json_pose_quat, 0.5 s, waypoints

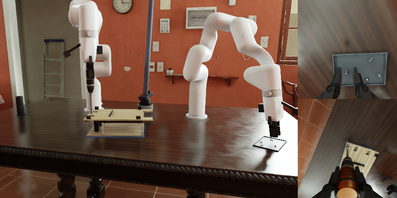R 516 -123 289, 1 0 -100, -86 -51 -1, 34. L 403 671 53, 9 14 -99, 87 -50 0, 26. Camera 1505 368 386, -96 -22 -19, -22 97 1
{"right": {"position": [0.516, -0.123, 0.289], "rotation": [0.001, -0.870, 0.494, -0.005], "gripper": 0.034}, "left": {"position": [0.403, 0.671, 0.053], "rotation": [0.041, -0.863, -0.499, -0.074], "gripper": 0.026}}

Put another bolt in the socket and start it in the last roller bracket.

{"right": {"position": [0.516, -0.123, 0.290], "gripper": 0.024}, "left": {"position": [0.403, 0.674, 0.038], "rotation": [0.040, -0.868, -0.489, -0.075], "gripper": 0.009}}
